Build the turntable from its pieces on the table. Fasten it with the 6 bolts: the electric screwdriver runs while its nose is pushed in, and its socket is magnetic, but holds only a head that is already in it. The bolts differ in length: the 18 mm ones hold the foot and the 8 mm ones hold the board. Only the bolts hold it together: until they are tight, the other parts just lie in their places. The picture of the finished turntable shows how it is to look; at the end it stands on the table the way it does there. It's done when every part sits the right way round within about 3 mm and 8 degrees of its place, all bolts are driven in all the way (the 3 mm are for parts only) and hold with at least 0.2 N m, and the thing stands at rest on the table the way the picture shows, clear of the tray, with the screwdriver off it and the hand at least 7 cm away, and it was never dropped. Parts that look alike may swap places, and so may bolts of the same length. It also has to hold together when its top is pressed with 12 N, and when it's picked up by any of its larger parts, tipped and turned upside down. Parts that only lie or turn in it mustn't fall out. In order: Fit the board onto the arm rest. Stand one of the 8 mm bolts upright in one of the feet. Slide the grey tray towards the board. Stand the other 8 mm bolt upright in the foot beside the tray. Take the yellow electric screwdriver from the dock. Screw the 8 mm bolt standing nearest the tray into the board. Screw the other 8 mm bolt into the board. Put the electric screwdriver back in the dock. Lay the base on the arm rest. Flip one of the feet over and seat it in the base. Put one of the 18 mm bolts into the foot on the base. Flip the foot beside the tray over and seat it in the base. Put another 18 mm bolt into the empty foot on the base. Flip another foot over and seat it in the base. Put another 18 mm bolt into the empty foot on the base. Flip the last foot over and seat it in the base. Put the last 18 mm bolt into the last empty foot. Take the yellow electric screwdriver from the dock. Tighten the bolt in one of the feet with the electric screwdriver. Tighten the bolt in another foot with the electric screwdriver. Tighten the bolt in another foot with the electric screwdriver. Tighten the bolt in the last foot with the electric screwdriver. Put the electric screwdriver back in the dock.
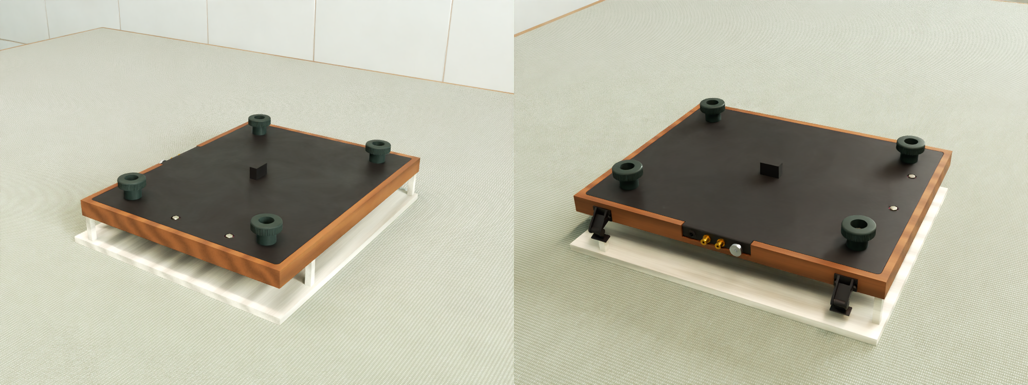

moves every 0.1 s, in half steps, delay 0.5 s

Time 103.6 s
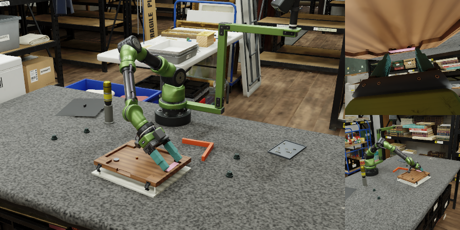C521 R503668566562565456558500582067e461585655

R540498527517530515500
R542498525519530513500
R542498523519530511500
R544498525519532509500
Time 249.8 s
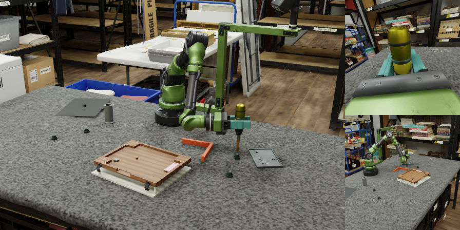C521 R574647606599496489489493401044e525580648

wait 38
R500498500498498502500
R498498498496498502500
R498498498496500502500
R500500498
R500500498498500500500
hold
R500498500
hold
hold
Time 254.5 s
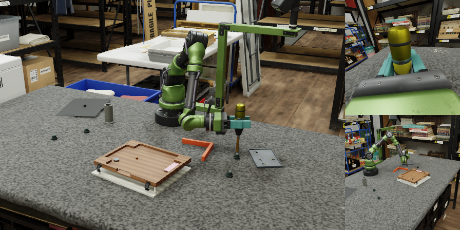C521 R574647605599497490490491401044e524580648

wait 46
R500500500
R498504502
R498506502
R500506502
R502504500
R500504500
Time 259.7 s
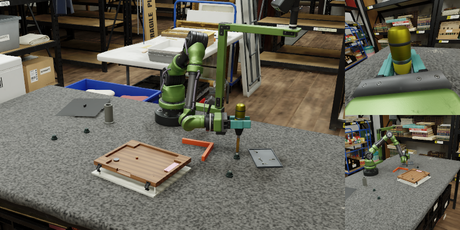C521 R574647605599496490490490401044e524580647

R500506500
R500506500
R500508502
R500510502
